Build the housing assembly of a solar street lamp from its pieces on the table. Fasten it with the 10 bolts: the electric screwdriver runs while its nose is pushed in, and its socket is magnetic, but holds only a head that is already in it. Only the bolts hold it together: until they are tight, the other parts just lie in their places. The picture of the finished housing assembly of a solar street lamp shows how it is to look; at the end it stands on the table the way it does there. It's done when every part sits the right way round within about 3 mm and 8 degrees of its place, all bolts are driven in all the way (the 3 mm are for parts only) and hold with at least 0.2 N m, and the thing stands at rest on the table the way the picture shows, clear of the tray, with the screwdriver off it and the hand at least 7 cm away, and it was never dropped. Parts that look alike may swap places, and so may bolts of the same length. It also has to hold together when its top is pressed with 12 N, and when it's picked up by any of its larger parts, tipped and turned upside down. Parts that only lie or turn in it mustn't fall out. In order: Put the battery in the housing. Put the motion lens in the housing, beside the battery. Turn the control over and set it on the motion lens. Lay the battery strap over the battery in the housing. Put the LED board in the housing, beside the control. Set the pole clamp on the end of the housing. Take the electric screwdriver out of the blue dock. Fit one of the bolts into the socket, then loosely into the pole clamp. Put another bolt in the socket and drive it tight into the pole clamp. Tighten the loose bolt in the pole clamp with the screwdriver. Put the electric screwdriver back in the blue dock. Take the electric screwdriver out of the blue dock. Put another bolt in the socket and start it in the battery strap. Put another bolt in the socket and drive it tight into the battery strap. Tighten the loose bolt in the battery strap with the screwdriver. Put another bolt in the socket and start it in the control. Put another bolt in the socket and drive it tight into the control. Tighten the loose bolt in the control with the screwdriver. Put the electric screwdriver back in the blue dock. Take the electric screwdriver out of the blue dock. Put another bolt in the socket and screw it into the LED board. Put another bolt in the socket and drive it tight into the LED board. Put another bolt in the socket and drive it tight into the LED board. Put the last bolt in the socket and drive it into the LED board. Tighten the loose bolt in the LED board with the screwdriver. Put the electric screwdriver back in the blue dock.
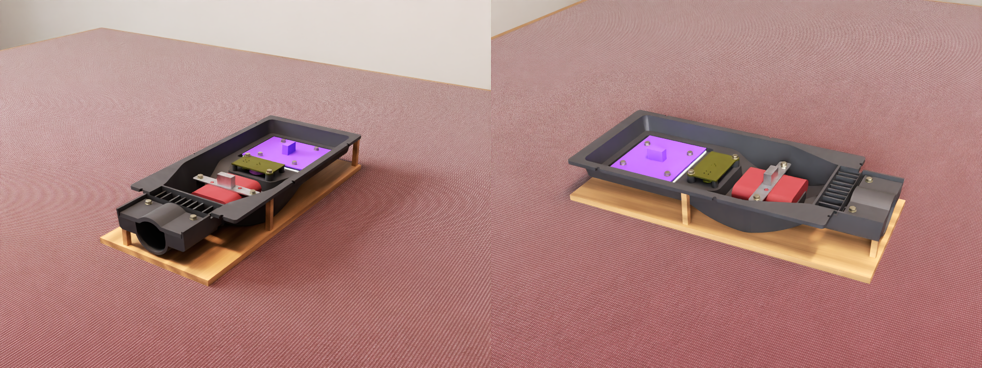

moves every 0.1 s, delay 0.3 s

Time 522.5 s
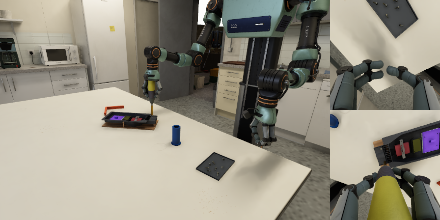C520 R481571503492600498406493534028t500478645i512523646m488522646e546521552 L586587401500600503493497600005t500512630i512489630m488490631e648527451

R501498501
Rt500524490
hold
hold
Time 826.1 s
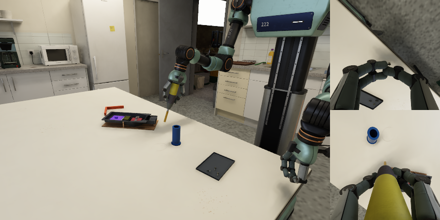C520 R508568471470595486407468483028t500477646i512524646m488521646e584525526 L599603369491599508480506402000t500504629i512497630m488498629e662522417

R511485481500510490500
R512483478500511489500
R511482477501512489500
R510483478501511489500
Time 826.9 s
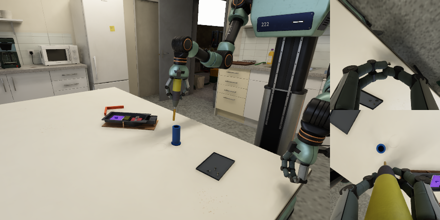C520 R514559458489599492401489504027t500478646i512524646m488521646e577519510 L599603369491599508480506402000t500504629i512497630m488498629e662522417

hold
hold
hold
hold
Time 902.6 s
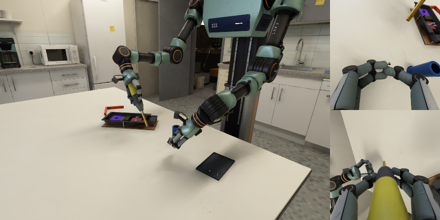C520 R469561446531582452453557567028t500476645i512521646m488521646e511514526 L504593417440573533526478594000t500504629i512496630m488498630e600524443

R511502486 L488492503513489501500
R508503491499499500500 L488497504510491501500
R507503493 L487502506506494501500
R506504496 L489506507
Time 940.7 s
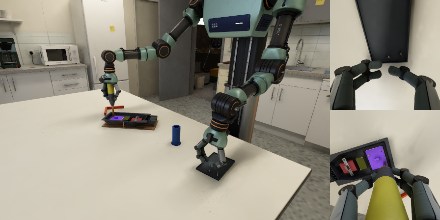C520 R420576510492600499406493534028t500476645i512521646m488521646e494506544 L539606391483598495561507421012t500515630i512486630m488486631e608526443

R502503501
hold
hold
R502503502
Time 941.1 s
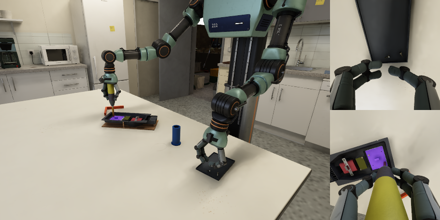C520 R420577510492600499406493534028t500476645i512521646m488521646e494506544 L539606391483598495561507421012t500515630i512486630m488486631e608526443

hold
hold
R502504501
hold
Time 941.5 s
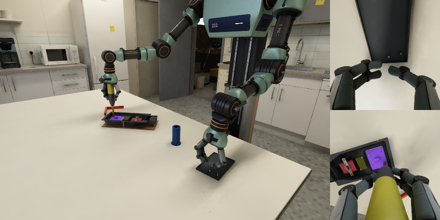C520 R420577510492600499406493534028t500476645i512521646m488521646e494506544 L539606391483598495561507421012t500515630i512486630m488486631e608526443

hold
hold
hold
hold
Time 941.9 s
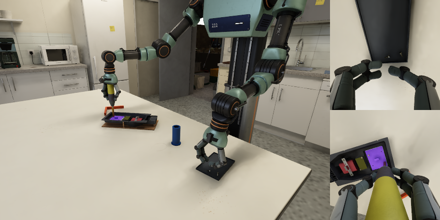C520 R420577510492600499406493534028t500476645i512521646m488521646e494506544 L539606391483598495561507421012t500515630i512486630m488486631e608526443

hold
hold
R502503501
hold
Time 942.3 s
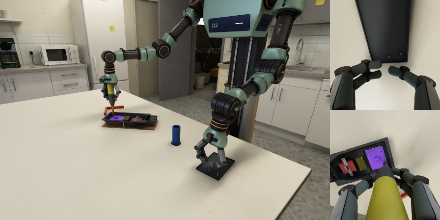C520 R420577510492600499406493534028t500476645i512521646m488521646e494506544 L539606391483598495561507421012t500515630i512486630m488486631e608526443

R502503501
hold
hold
R502503501
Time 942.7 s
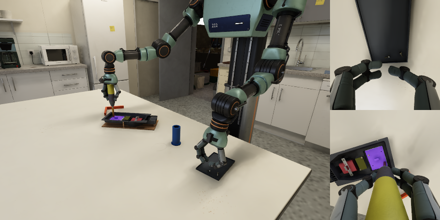C520 R420577510492600499406493534028t500476645i512521646m488521646e494506544 L539606391483598495561507421012t500515630i512486630m488486631e608526443

hold
hold
hold
hold
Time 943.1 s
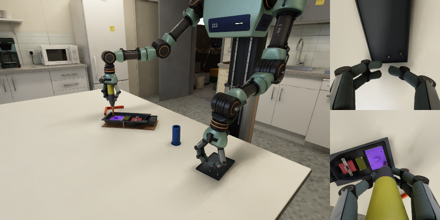C520 R420577510492600499406493534028t500476645i512521646m488521646e494506544 L539606391483598495561507421012t500515630i512486630m488486631e608526443

hold
hold
hold
hold
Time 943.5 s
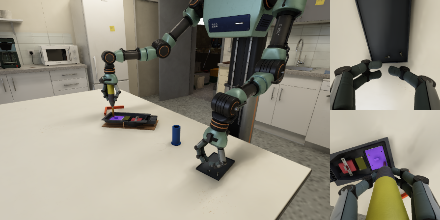C520 R420578510492600499406493533028t500476645i512521646m488521646e494506543 L539606391483598495561507421012t500515630i512486630m488486631e608526443

Ri500479492
hold
hold
hold
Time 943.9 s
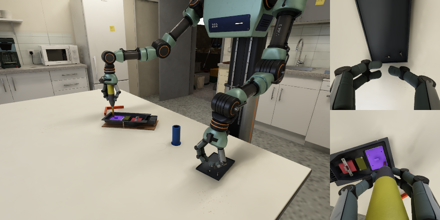C520 R420578510492600499406493534028t500476645i512521646m488521646e494506543 L539606391483598495561507421012t500515630i512486630m488486631e608526443

hold
hold
hold
hold
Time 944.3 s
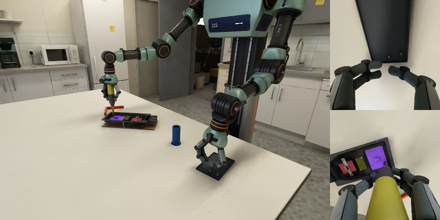C520 R420578510492600499406493534028t500476645i512521646m488521646e494506543 L539606391483598495561507421012t500515630i512486630m488486631e608526443

hold
hold
hold
hold
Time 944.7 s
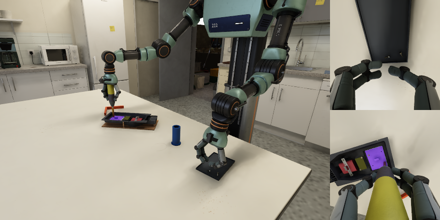C520 R420578510492600499406493534028t500476645i512521646m488521646e494506543 L539606391483598495561507421012t500515630i512486630m488486631e608526443

hold
hold
hold
hold
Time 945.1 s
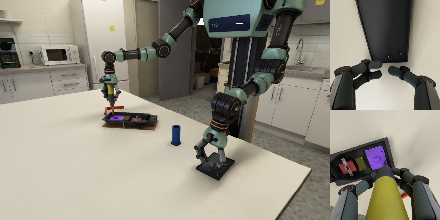C520 R420578510492600499406493534028t500476645i512521646m488521646e494506543 L539606391483598495561507421012t500515630i512486630m488486631e608526443

hold
hold
hold
hold
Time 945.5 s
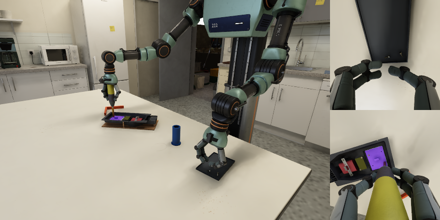C520 R420578510492600499406493534028t500476645i512521646m488521646e494506543 L539606391483598495561507421012t500515630i512486630m488486631e608526443

hold
R503502501500500500500 L501502501
R505500500500500502500 L501509501
R508499499502500504500 L501516501500499500500
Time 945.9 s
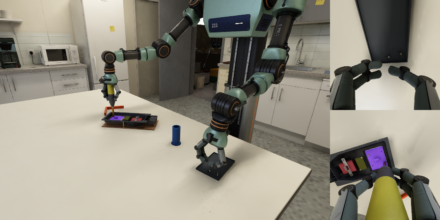C520 R420578510492600499406493534028t500476645i512521646m488521646e494506543 L539606391483598495561507421012t500515630i512486630m488486631e608526443

R513500497504500508500 L501517501
R517502494505500512500 L501514500
R521503493505500515500 L501510499
R522504494506500516500 L501507500
